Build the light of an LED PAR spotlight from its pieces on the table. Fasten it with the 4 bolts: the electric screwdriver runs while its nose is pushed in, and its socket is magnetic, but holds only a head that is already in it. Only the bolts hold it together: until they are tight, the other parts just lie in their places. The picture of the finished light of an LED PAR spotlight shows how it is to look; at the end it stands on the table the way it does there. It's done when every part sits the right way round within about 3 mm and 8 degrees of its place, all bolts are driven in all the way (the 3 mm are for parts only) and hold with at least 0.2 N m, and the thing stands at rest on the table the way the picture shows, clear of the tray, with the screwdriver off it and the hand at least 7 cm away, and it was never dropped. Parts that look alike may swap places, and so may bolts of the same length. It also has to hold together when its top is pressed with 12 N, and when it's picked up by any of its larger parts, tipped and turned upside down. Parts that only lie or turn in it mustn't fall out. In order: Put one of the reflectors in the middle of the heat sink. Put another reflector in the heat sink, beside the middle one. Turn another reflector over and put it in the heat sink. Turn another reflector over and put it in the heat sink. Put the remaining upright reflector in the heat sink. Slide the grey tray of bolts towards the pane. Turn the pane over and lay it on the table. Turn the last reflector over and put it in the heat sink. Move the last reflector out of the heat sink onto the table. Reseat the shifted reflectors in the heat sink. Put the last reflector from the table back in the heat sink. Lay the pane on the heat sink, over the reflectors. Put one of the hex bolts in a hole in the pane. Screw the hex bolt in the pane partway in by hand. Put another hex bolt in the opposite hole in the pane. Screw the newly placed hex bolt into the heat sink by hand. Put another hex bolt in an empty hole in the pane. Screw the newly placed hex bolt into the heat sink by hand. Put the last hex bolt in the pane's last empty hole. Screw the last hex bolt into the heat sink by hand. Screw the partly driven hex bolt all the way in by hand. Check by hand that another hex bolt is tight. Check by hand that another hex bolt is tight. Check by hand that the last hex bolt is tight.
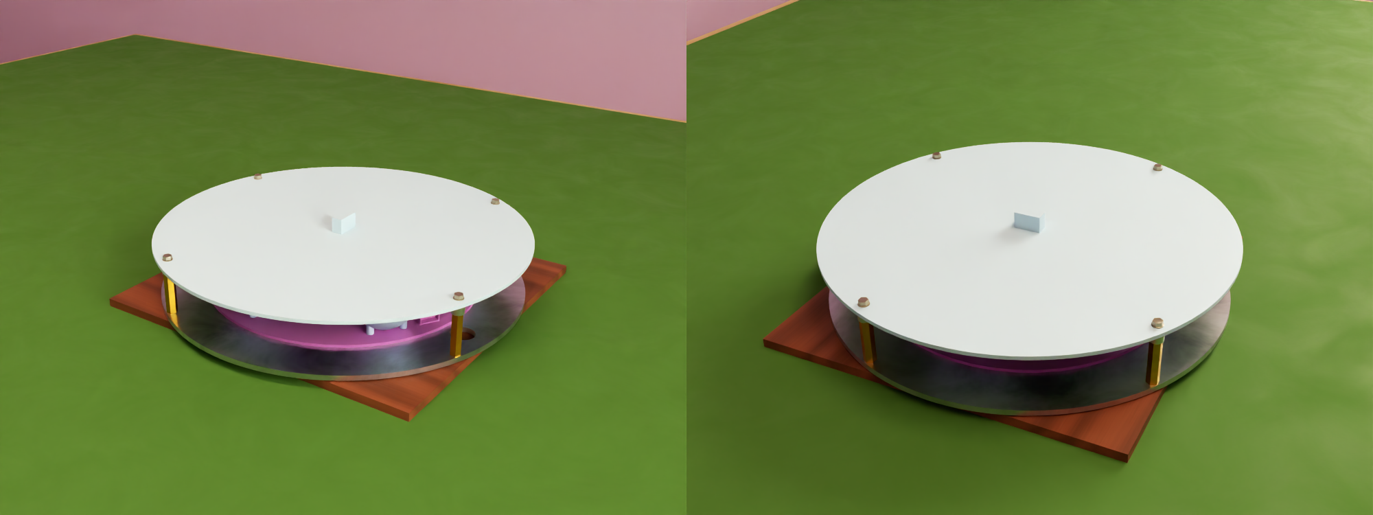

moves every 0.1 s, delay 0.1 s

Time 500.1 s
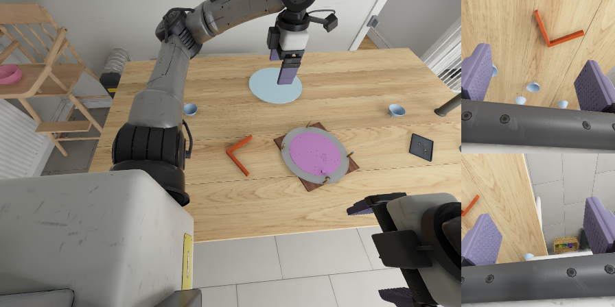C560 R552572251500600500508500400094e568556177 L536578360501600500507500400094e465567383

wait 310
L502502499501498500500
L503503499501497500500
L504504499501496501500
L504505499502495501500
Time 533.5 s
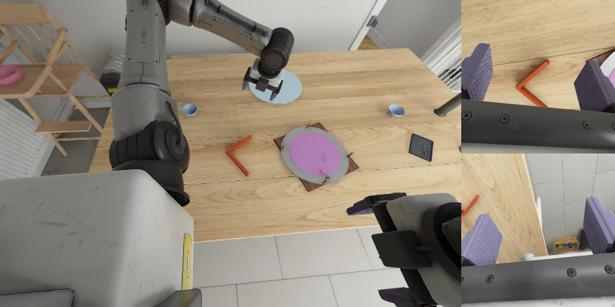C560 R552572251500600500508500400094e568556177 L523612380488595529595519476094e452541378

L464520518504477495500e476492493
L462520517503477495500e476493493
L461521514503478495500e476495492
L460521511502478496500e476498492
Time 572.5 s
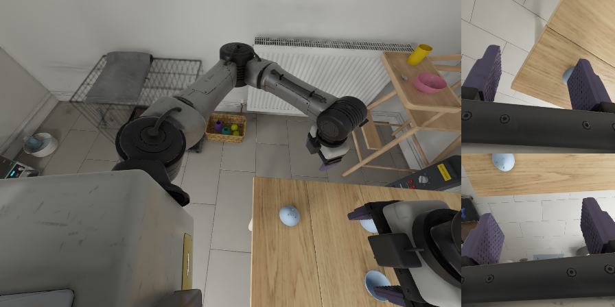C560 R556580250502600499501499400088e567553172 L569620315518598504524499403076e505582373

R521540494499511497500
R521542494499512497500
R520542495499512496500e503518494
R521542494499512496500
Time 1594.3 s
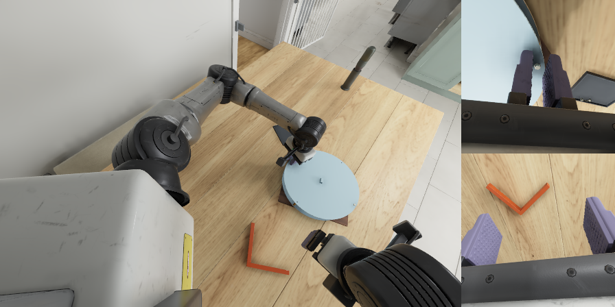C560 R550602246513598512570500428094e568575165 L561655330499600499437500578015e493600373

L500500500500444500500
L500500501500444500500
L500500501500444500500e499503499
L500500500500444500500
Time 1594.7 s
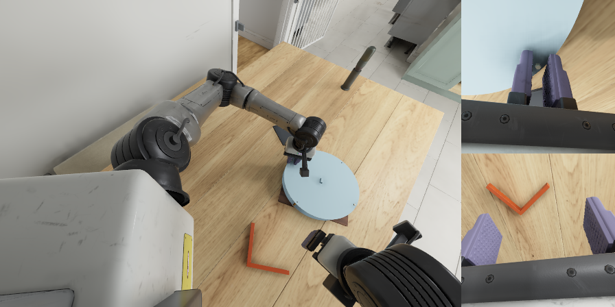C560 R550602246513598512570500428094e568575165 L561656330500600499400500509015e492603373

L500500500500447500500
L500500500500466500500
L500500500
L500500500500498500500
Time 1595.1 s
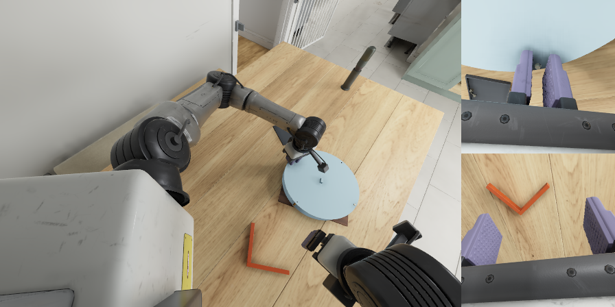C560 R550602246513598512570500428094e568575165 L562655330501600499409500459015e492604372

hold
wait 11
L500500500500500500484
hold
hold
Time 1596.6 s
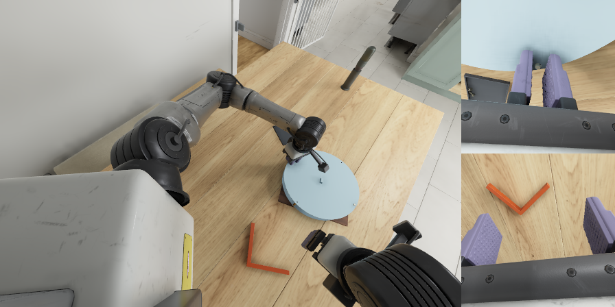C560 R550602246513598512570500428094e568575165 L562656330500600499409500460014e492604372

hold
hold
hold
L500500500500502500500
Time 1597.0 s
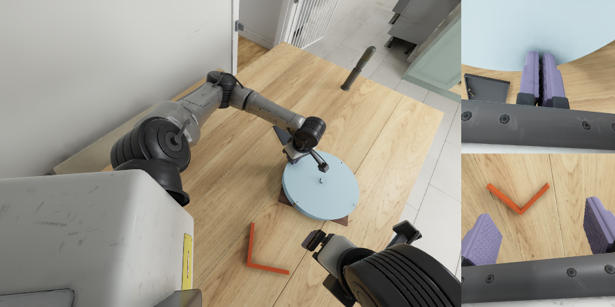C560 R550602246513598512570500428094e568575165 L562656330500600499409500460004e492604372

L500500500500518500500
L500500500500539500500
L500500500500552500500
L500500500500555500500
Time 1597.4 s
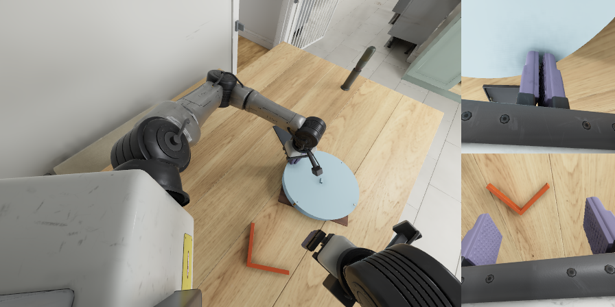C560 R550602246513598512570500428094e568575165 L561656330500600499400500505004e492603373

L500500500500556500500
L500500500500557500500
L500500500500556500500
L499500500500556500500
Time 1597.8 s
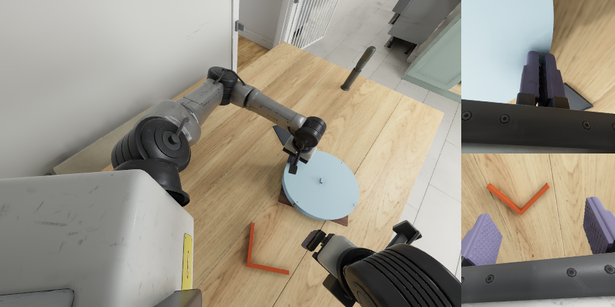C560 R550602246513598512570500428094e568575165 L561656330499600499434500576004e493601373

L499500500500556500500
L499500500500556500500
L500500500500556500500
L499500500500556500500
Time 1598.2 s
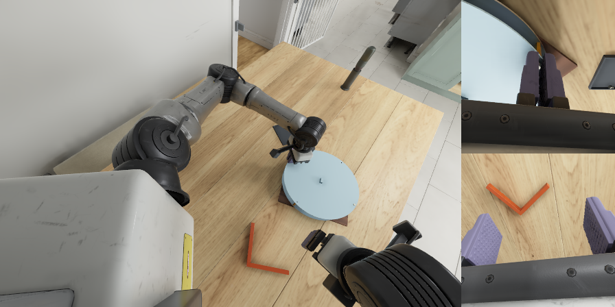C560 R550602246513598512570500428094e568575165 L561656331498600500509500600004e493599374

L499500500500556500500e503493502
L499501500500556500500
L499501500500556500500
L499501500501556500500
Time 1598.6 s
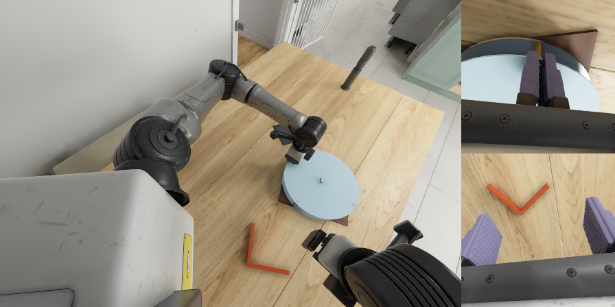C560 R550602246513598512570500428094e568575165 L561655331499600500578501563004e494596375

L500501500501557501500
L500501500500556501500
L500500500500556500500
L500500500500556500500
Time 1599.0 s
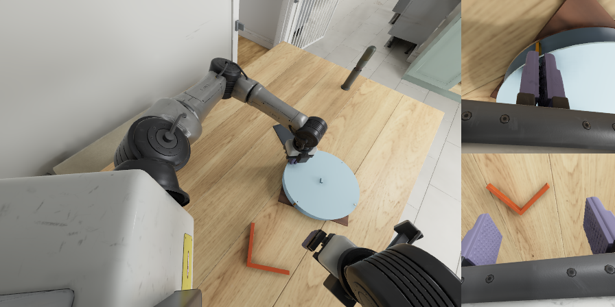C560 R550602246513598512570500428094e568575165 L562655331499600501599501487004e495595375

L500500500500556500500
L500500500500556500500
L500500500500556500500
L500500500500556500500e503493501
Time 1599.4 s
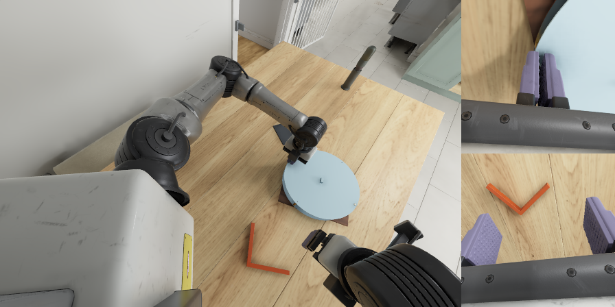C560 R550602246513598512570500428094e568575165 L562655331500600501560501420004e495593375

L500500500500556500500
L500500500500555500514
L500500500500539500511
L500500500500517500500
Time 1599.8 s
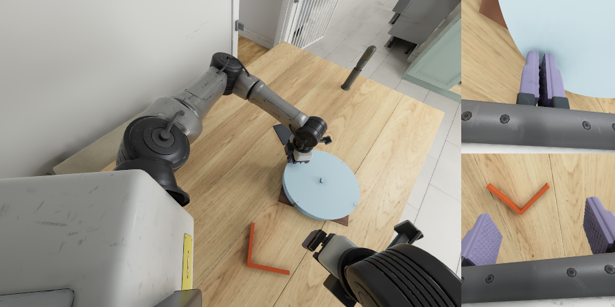C560 R550602246513598512570500428094e568575165 L562655330501600500492500400004e496591375

hold
hold
hold
L500500500500499500500
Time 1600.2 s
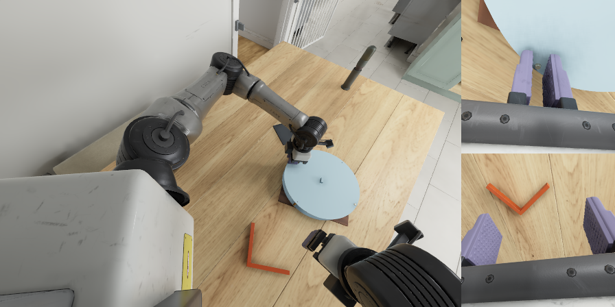C560 R550602246513598512570500428094e568575165 L562655330501600500489500401015e496591375

L500500500500482500500
L501501500500460500500
L501501500500447500500
L500500500500444500500
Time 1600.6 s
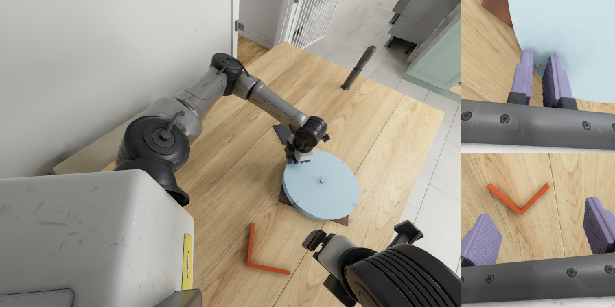C560 R550602246513598512570500428094e568575165 L562655331500600501535501406015e496592375

L500500500500444500500
L500500500500444500500
L500500500500444500500
L499500500500444500500
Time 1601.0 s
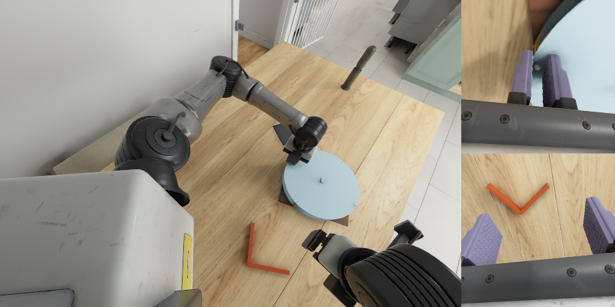C560 R550602246513598512570500428094e568575165 L562655331499600501592501460015e495594375

L500500500500444500500
L500500500500443500500
L500499500500443500500e499501500
L499499500500444500500
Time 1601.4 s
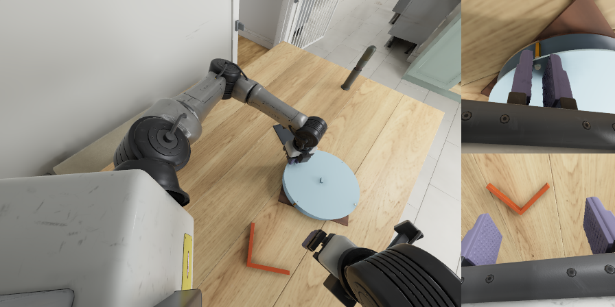C560 R550602246513598512570500428094e568575165 L561655331498600501592501539015e494596375

L500500501500445500500
L500500500500444500500
L501500500500444500500
L501500500500443500500
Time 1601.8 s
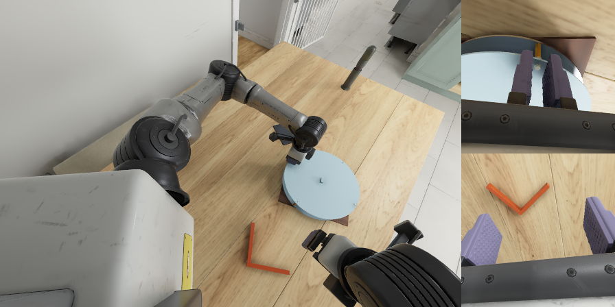C560 R550602246513598512570500428094e568575165 L561655331498600500536501593015e494597374

L500500500500443500500
L500500500500444500500
L500500500500444500500
L500500500500444500500
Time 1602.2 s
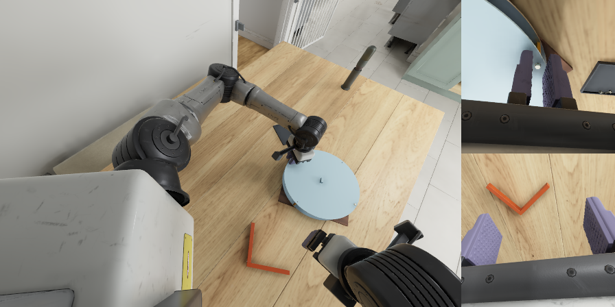C560 R550602246513598512570500428094e568575165 L561655331498600499458500591015e493599374

L500500499500444500500e500503499
L500501499500443500500
L500500500500444500500
L499500500500444501500
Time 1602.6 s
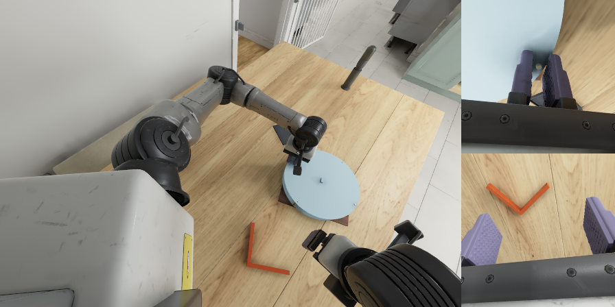C560 R550602246513598512570500428094e568575165 L561655330500600499405500532015e492601373

L499500500500444501500
L500500500500445500500
L500500500500462500500
L500500500500483500500
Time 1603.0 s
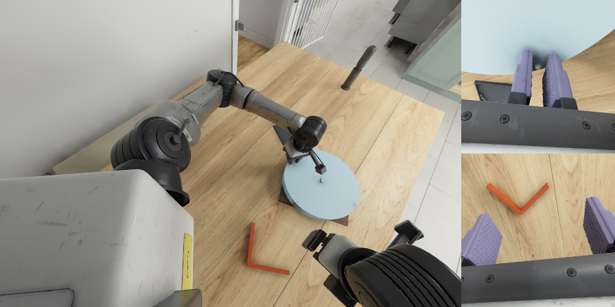C560 R550602246513598512570500428094e568575165 L562655330500600499407500462015e492604372

hold
hold
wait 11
L500500500500500500485
hold
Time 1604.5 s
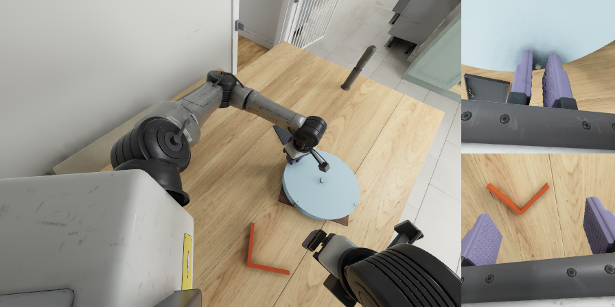C560 R550602246513598512570500428094e568575165 L562655330500600499409500459015e492604372

hold
hold
hold
hold
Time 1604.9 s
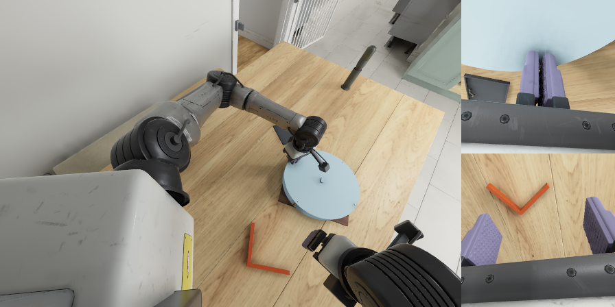C560 R550602246513598512570500428094e568575165 L562655330500600499409500459005e492604372

L500500500500502500500
L500500500500518500500
L500500500500539500500
L500500500500552500500
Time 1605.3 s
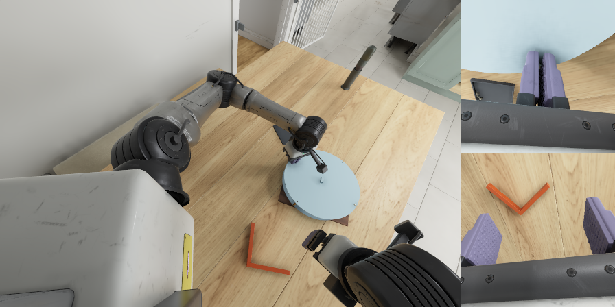C560 R550602246513598512570500428094e568575165 L562655330500600499401500485004e492603373

L500500500500556500500
L500501500500556500500
L500501500500556500500
L500500499500556500500e502491502
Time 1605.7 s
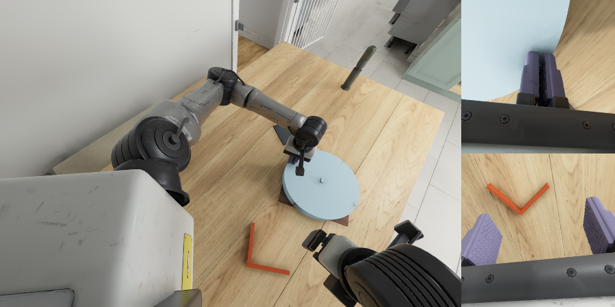C560 R550602246513598512570500428094e568575165 L561655330499600499420500560004e493601373

L500500499500557500500
L500501499500556500500
L500501500500556500500
L500501500499556500500
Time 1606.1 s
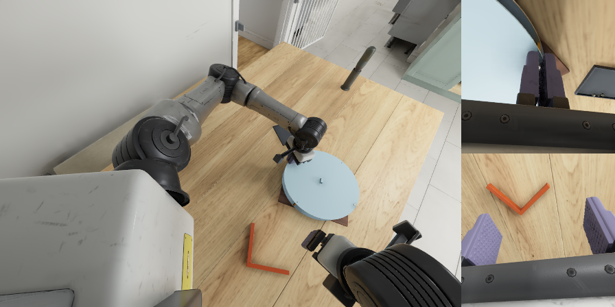C560 R550602246513598512570500428094e568575165 L561656331498600500488500599004e494599374

L500501500499556500500
L500501500500556500500
L500501500500556500500
L500501500500557500500
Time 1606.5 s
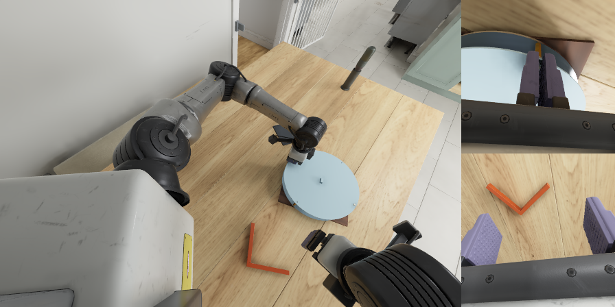C560 R550602246513598512570500428094e568575165 L561656331498600501563501577004e494597374

L500501500500557500500
L500501500500557500500
L500501500500556500500
L500501500500556500500
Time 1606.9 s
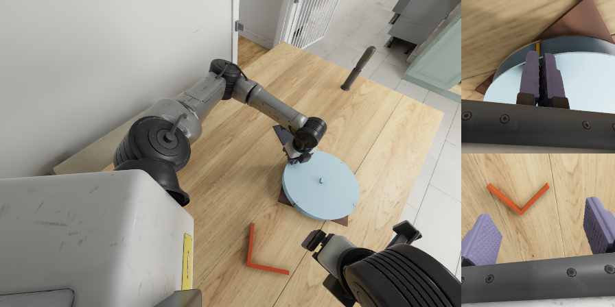C560 R550602246513598512570500428094e568575165 L562656331499600502600501507004e495595374

L500501500500556500500
L500501500500556500500
L500501500500556500500
L500501500500556500500
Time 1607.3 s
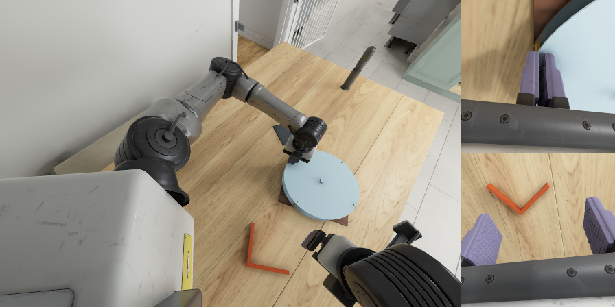C560 R550602246513598512570500428094e568575165 L562656331500600501574501433004e495594375

L500501500500556500500e502493501
L500501500500556500500
L500501500500555500514
L500501500500538500511
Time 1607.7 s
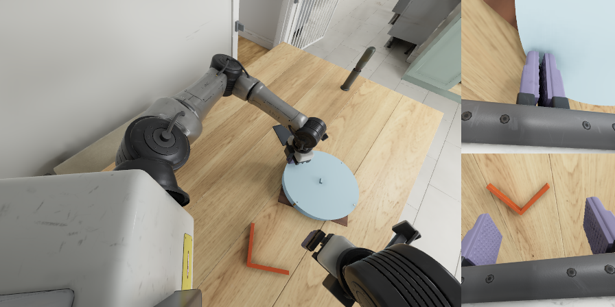C560 R550603246513598512570500428094e568575165 L562656330501600500504500400004e496592375

L500501500500517500500
hold
L500499500500498500500
L500499500500482500500
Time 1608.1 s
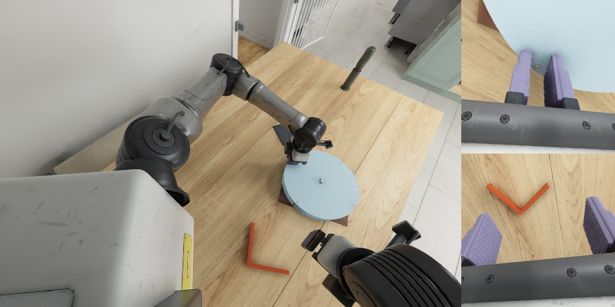C560 R550603246513598512570500428094e568575165 L562656330501600500490500400018e496592375

L500500500500461500500
L500501500500447500507
L500500500500444500500
L500500500500444500500
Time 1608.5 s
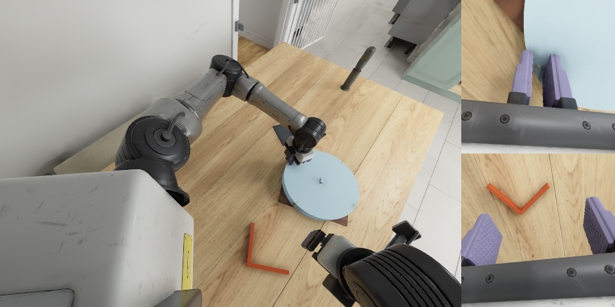C560 R550603246513598512570500428094e568575165 L562656331501600501553500415015e495593375

L500500500500444500500
L500500500500443500500
L500500500500444500500
L500500500500444500500
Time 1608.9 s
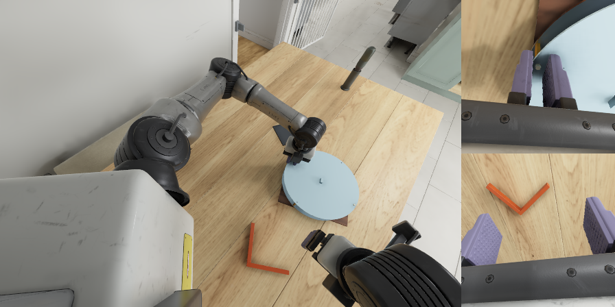C560 R550603246513598512570500428094e568575165 L562656331499600501598501479015e494595375

L500500500500444500500e500501500
L500500500500444500500
L500500501500444500500
L500500500500444500500
